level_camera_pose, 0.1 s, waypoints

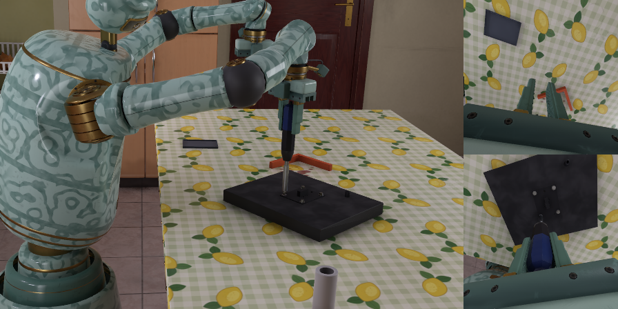R 155 405 1477, 0 100 0, 68 0 -74, 31. L 80 386 1948, 0 100 0, 98 0 18, 20. Base. Camera 617, 1 31 95, 100 -4 0
R539601619500600500568500426031 L520596737500600500598500518020 B500500500

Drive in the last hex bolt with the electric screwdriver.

R539602619500600500568500426021 L520597737
